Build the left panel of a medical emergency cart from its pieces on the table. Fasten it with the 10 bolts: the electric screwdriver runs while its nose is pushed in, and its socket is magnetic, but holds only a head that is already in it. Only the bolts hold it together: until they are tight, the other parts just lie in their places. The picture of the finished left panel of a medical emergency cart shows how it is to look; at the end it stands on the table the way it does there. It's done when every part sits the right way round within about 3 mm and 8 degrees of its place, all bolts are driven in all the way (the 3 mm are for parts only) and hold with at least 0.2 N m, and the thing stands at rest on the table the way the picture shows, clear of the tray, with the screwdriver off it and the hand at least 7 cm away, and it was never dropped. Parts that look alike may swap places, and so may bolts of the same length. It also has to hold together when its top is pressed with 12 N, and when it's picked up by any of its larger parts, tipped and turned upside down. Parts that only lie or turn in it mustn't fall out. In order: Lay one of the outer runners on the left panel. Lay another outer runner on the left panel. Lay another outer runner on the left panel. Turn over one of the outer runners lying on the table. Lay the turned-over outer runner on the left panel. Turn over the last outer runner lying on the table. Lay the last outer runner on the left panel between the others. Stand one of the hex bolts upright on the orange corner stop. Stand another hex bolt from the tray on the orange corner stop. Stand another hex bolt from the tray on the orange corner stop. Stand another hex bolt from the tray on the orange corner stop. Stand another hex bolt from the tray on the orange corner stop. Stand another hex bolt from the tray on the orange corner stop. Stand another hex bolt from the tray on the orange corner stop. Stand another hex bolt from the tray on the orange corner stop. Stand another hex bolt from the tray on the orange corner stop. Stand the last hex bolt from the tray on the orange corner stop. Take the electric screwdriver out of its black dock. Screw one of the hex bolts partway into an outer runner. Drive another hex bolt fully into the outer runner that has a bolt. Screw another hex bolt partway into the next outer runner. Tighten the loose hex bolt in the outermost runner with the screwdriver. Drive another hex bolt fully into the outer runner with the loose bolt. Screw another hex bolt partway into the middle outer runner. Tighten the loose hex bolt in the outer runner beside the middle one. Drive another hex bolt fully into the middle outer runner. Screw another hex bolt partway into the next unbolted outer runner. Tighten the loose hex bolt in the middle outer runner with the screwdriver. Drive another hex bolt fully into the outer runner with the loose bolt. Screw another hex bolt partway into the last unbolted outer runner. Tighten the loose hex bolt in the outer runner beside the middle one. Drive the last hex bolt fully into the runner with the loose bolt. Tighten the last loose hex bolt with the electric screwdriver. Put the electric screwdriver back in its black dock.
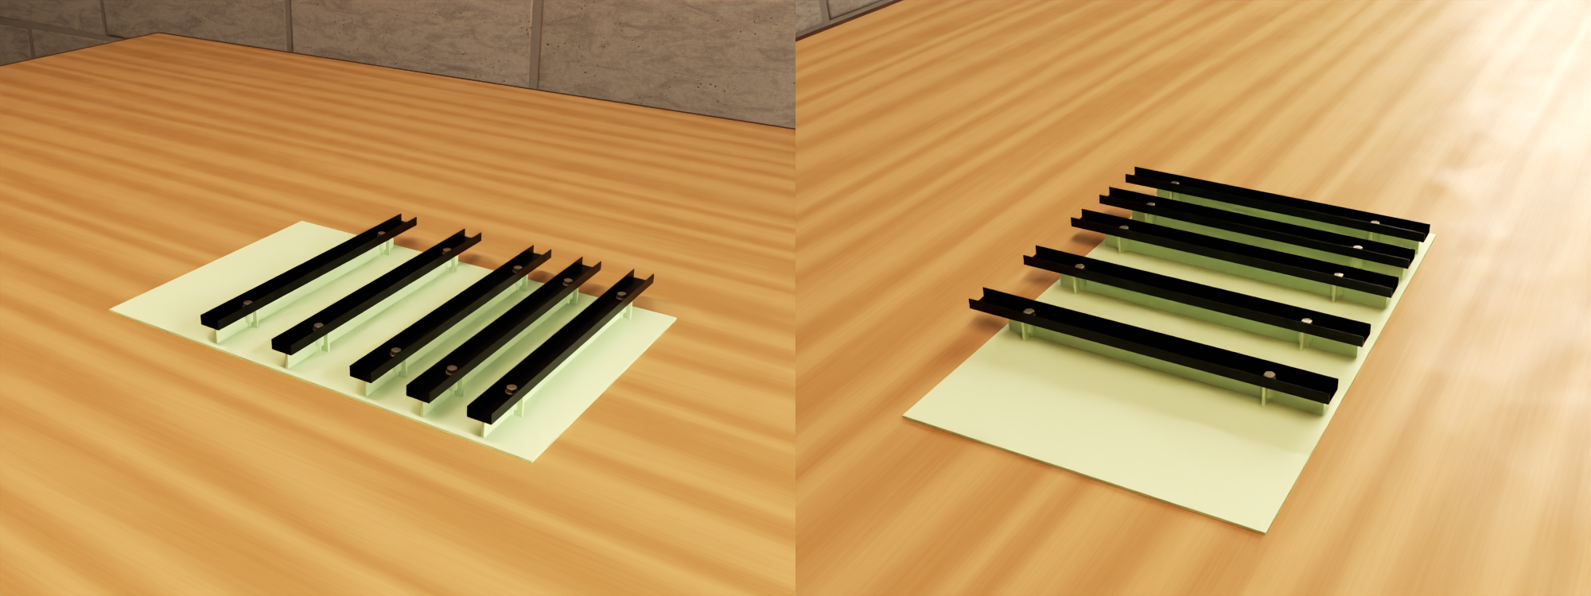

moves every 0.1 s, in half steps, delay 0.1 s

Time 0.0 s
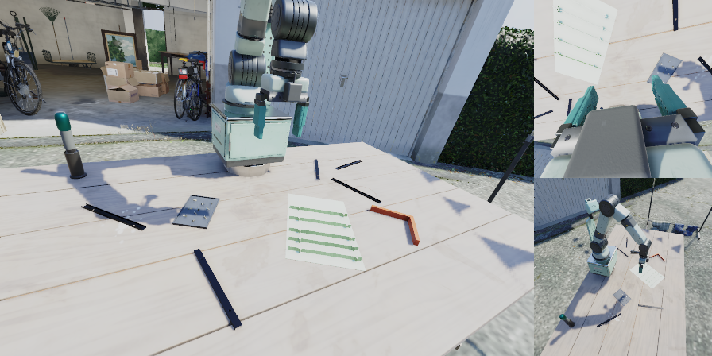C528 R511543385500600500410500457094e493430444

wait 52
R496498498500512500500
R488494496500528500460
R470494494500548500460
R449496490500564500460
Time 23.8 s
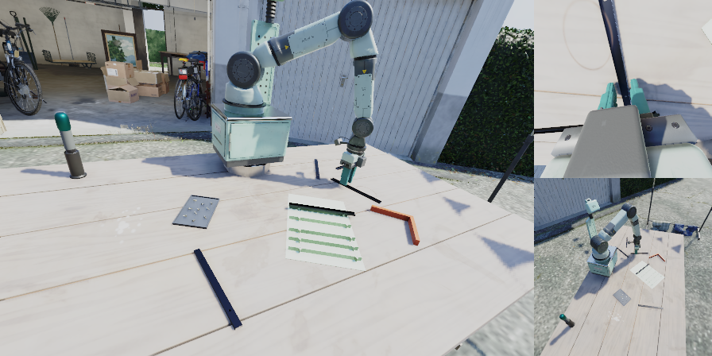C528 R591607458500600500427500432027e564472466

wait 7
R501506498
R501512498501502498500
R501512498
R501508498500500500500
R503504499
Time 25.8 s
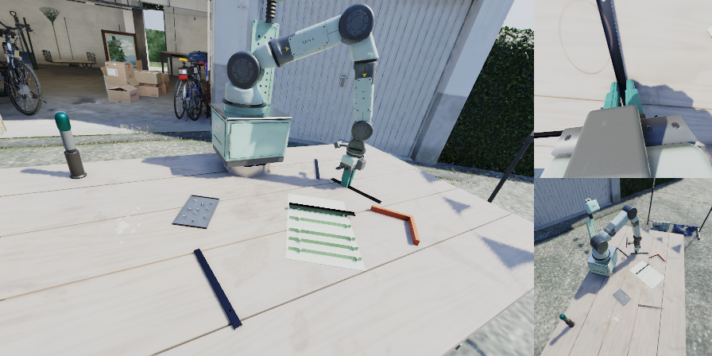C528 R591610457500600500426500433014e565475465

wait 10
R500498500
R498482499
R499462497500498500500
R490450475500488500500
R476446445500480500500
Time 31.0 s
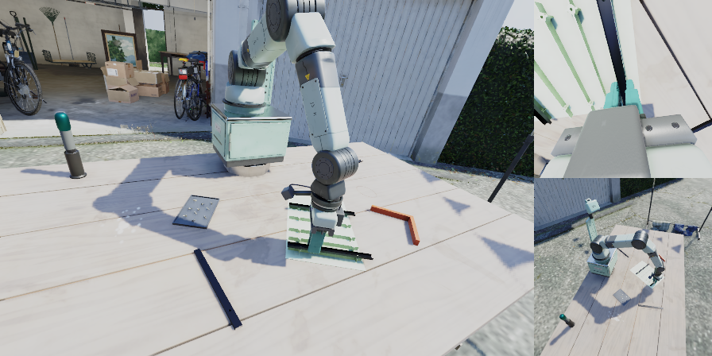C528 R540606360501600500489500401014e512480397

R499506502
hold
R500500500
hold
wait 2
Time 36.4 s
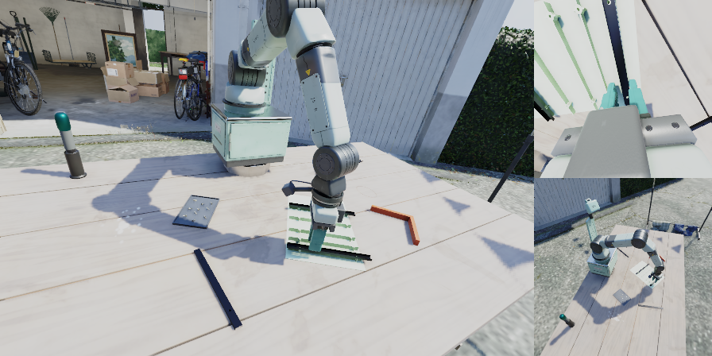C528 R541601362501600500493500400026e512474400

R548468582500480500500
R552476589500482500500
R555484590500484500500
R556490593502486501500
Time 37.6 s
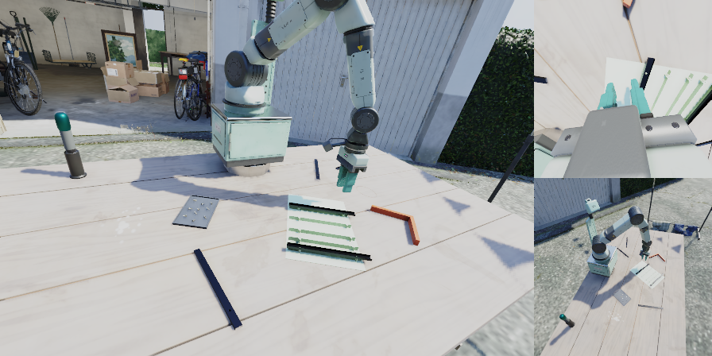C528 R575592422500600499526499403028e543460435

R546502601500488500500
R544504605500488500500
R539504605500490500500
R536502603500490500500
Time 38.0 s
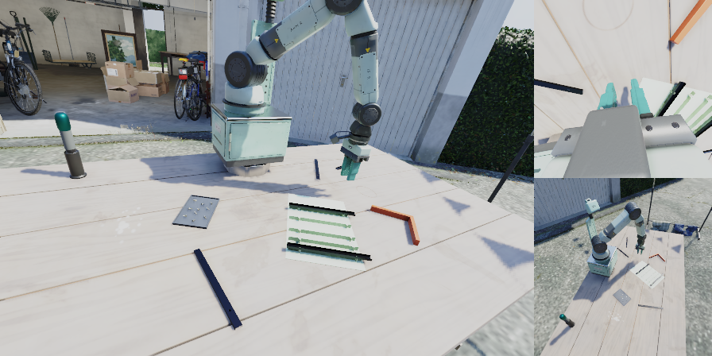C528 R585593445500600500534500406028e551460450

R537502601500488500500
R538502599503488499500
R535506596503488499500
R530510591500486500500
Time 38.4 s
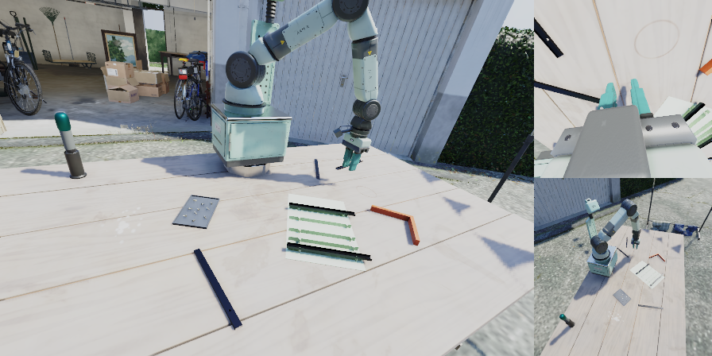C528 R592593464500600500541500409028e556461460

R530512600500486500500
R532512601500486500500
R531516598500484500500
R528520588500484500500
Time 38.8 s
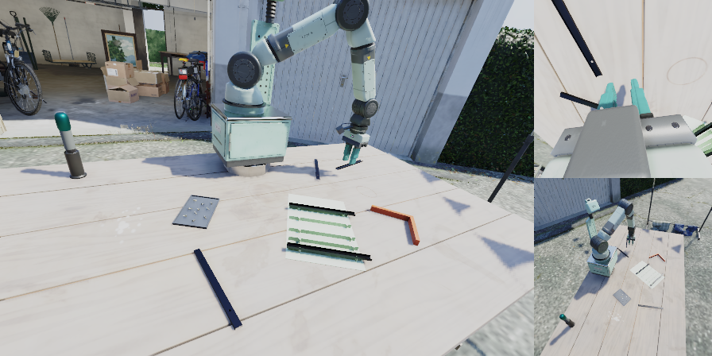C528 R599595486500600500551500414028e561466474

R522524576500484500500
R517530564501486498500
R509532540501490498500
R502532519500494500500
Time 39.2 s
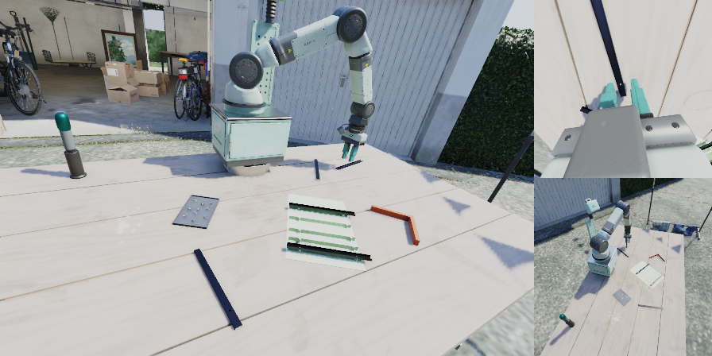C528 R605602504500600500561500421028e565475486

R500524504
R499516502
R502508501
R501506498
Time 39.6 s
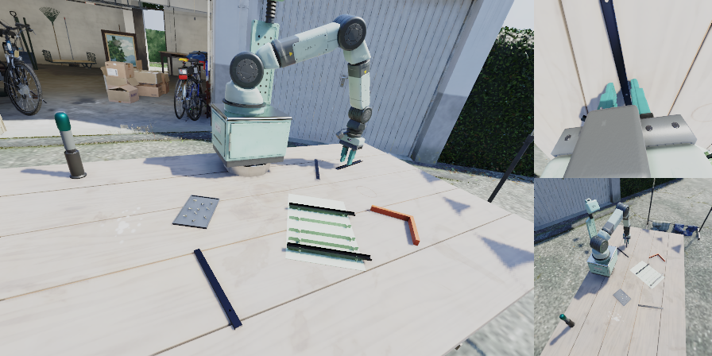C528 R605606506500600500562500422028e567478487

hold
hold
hold
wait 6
R502504501
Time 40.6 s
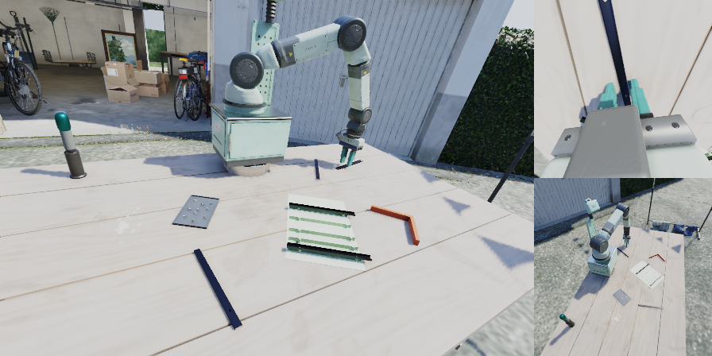C528 R605607505500600500562500422028e567479487

R502512501
R500514500
R500512500
R500508500
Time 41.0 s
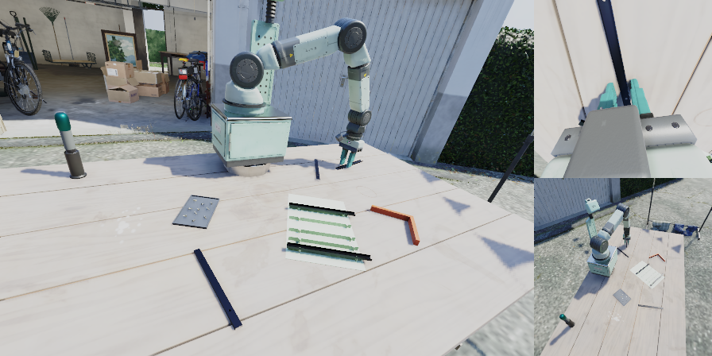C528 R605609505500600500562500422028e568481487

R499506497
R499504497
hold
R500500500501498498483
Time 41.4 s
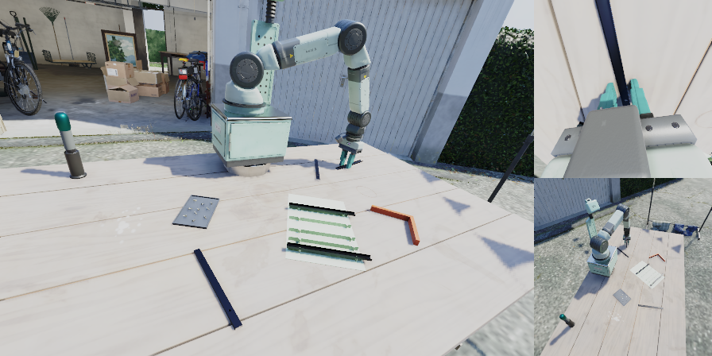C528 R605610505500600500562500422028e568481487

hold
R500500500500500500500
hold
hold
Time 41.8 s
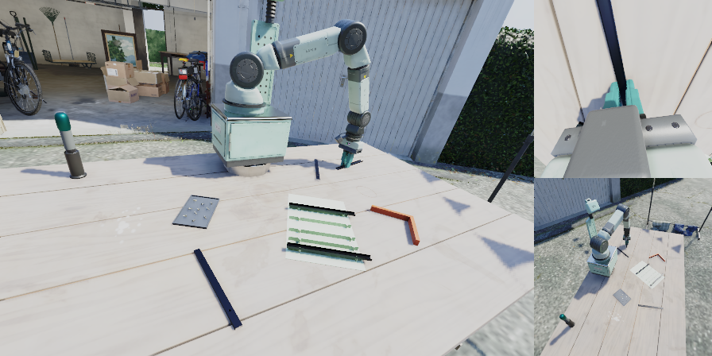C528 R605610505500600500563500422014e568481487

hold
R500500500500500500496
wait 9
R500494500
R498476499500502500500
R494456490500506500500
R485446463500514500500
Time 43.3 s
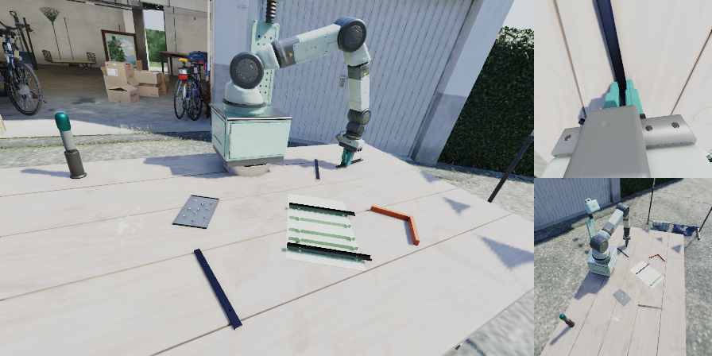C528 R604605504501600500561500421014e566477486

R477448435500520500500
R479462418500520500500
R478478411501518503500
R471488405501516503500
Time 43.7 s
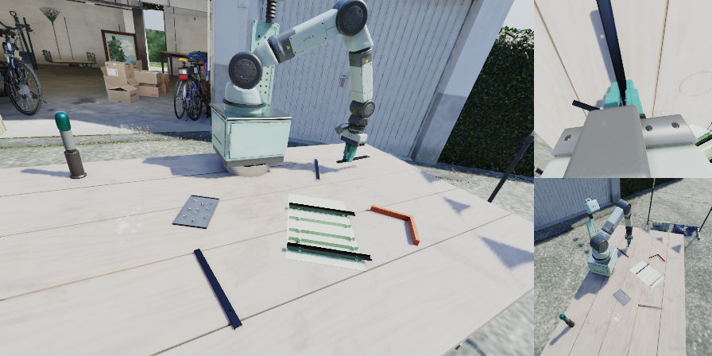C528 R600597490501600500551500414014e562468479

R467492405500514500500
R466492402498512499500
R465492400500512500500
R462494401500512500500
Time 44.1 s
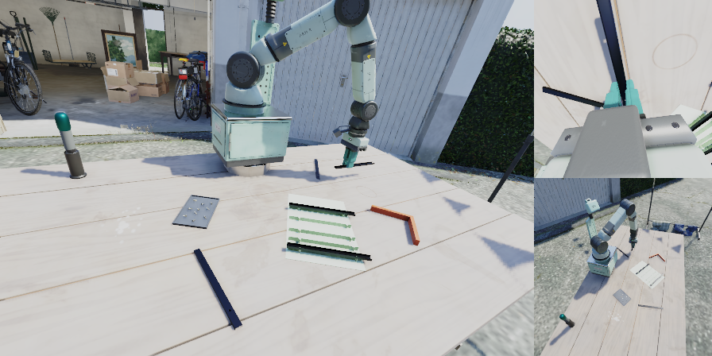C528 R593595469501600500541500409014e558463465

R462498405500512500500
R458496405499512502500
R454496403499512502500
R456498404500512500500
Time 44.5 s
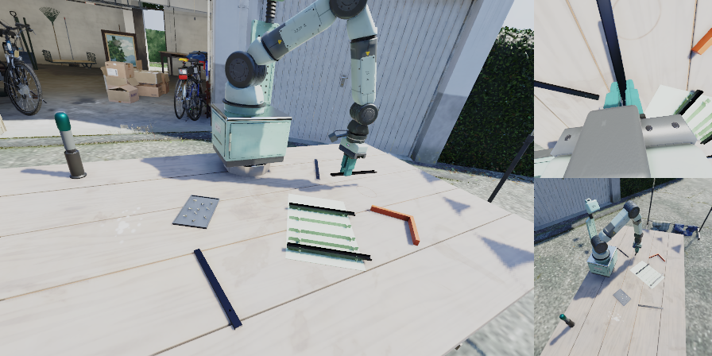C528 R584594448500600500533500405014e552461451

R454498405500512500500
R454496405498510499500
R456496409498510499500
R455498406500512500500
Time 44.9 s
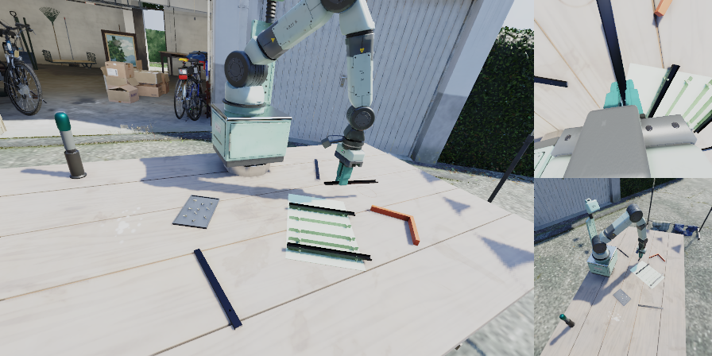C528 R572594424501600500523500403014e541460433

R459502412500512500500
R458504410500512500500
R458506410500512500500
R454508408500512500500
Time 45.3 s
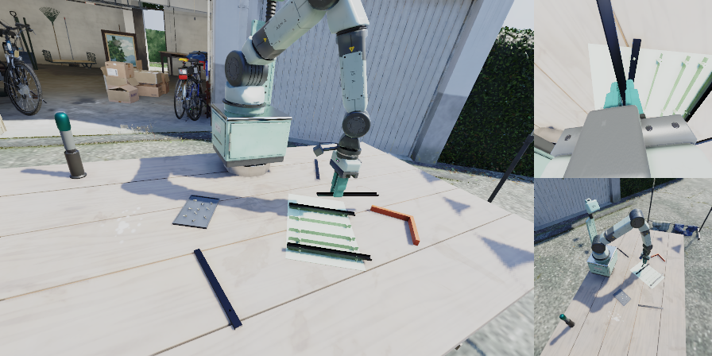C528 R564594407501600500516500401014e534461423

R452508409500512500500
R449508414500512500500
R445510414497514501500
R446512419498516499500
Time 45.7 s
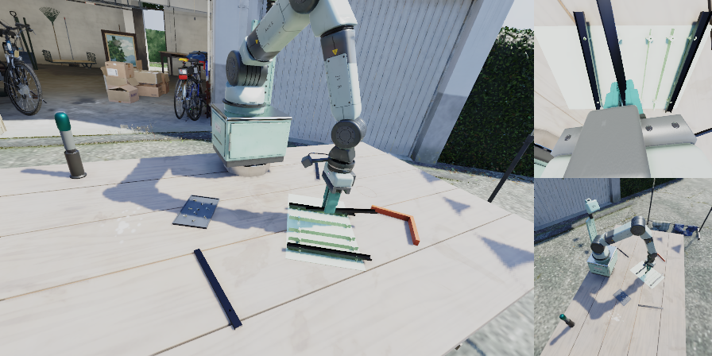C528 R551596385500600500505500400014e521466409

R449516428500516500500
R458522441500516500500
R469526455500514500500
R481528470498510499500
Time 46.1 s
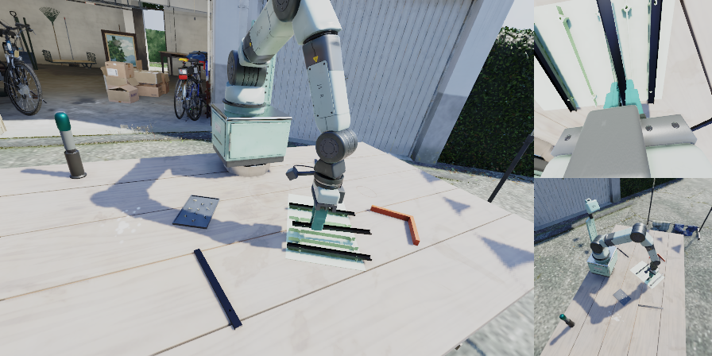C528 R542601372501600500493500400014e513472402

R492526485498506499500
R498518495
R501512498
R500508500
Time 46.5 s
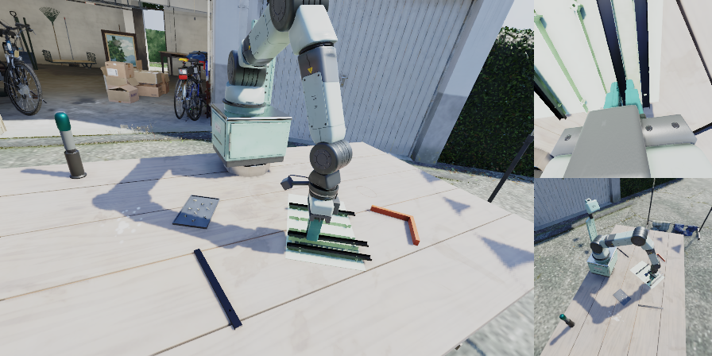C528 R541605369501600500490500400014e513475400

R500506500
hold
hold
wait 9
R500502500502502501500
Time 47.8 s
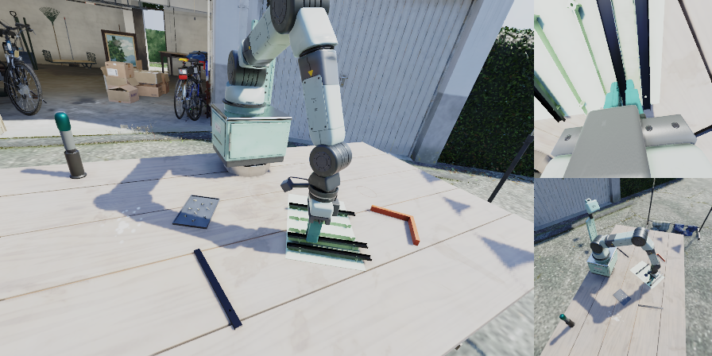C528 R541606369501600500490500400014e514476400

R500506500
hold
hold
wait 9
R500500500500500500514
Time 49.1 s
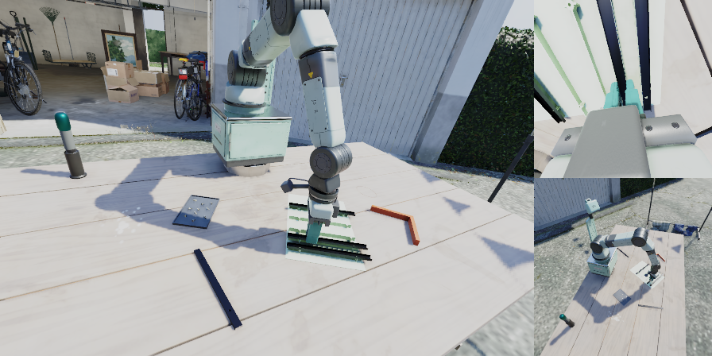C528 R541607369500600500489500401014e514477399

R500500500500500500509
hold
hold
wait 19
R499486497500504500500
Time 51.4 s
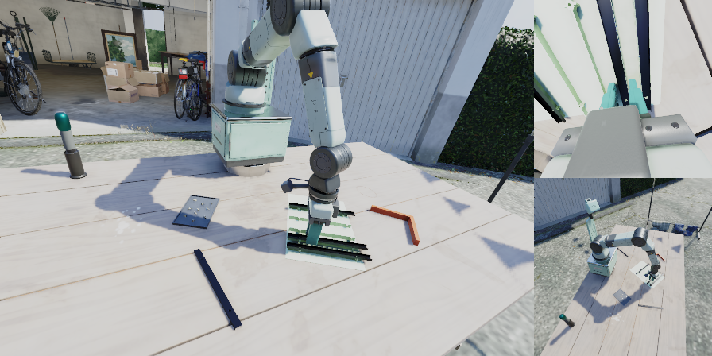C528 R541607369500600500489500401023e514477399

R496466496500508500506
R472458488500518500500
R439464483500532500500
R416474476500536500500
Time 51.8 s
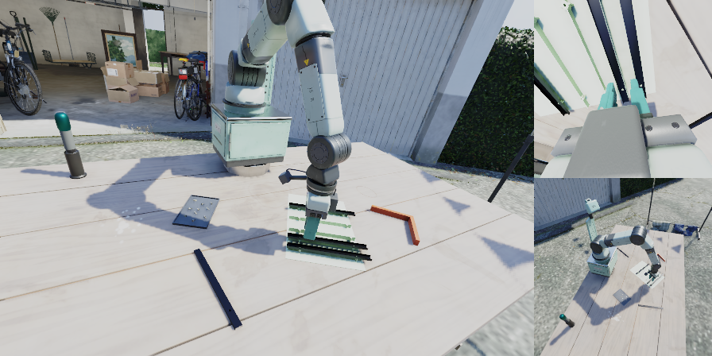C528 R536600367501600500479500402029e511472401

R407482471500532500497
R404490472502530501500
R403496476502528501500
R403500476500526500500
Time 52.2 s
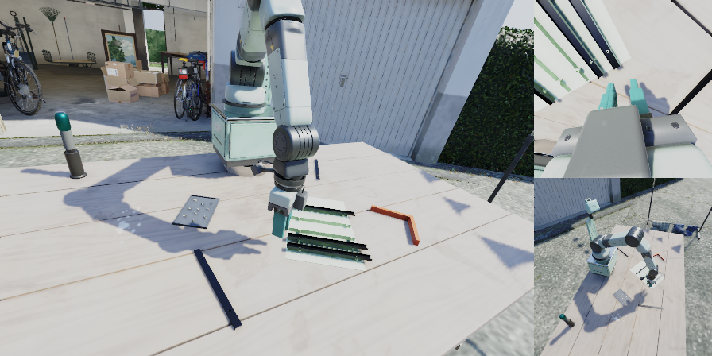C528 R513596361500600500453501412026e495468399

R403502476500526500500
R403502476500526500500
R401502479499526502500
R400508481499528502500
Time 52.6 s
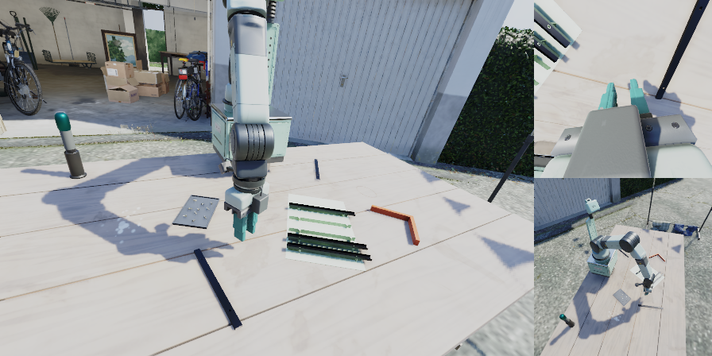C528 R494597357501600500438501422026e485468398

R403514480500528500500
R419520484500528500500
R435524487500526500500
R459526493500520500500
